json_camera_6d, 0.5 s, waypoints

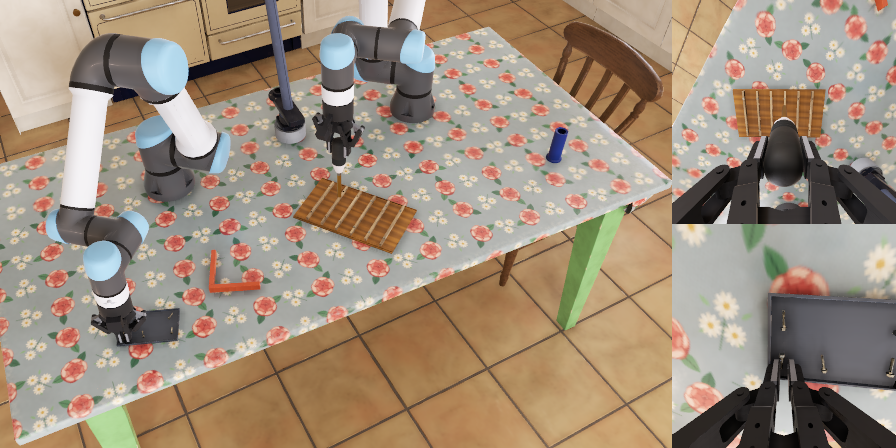R -518 267 1619, -6 69 72, 99 -7 15, 9. L 7 -196 1674, 2 69 72, -89 -31 32, 36. Camera 2151, -1 -68 -73
{"right": {"position": [-0.518, 0.267, 1.619], "rotation": [-0.154, -0.717, 0.680, 0.986, -0.070, 0.150], "gripper": 0.009}, "left": {"position": [0.007, -0.196, 1.674], "rotation": [-0.450, 0.649, -0.614, -0.893, -0.314, 0.323], "gripper": 0.036}}

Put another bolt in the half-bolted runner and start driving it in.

{"right": {"position": [-0.515, 0.267, 1.621], "rotation": [-0.154, -0.718, 0.678, 0.988, -0.116, 0.102], "gripper": 0.009}, "left": {"position": [0.007, -0.197, 1.674], "rotation": [-0.450, 0.649, -0.614, -0.893, -0.314, 0.323], "gripper": 0.026}}
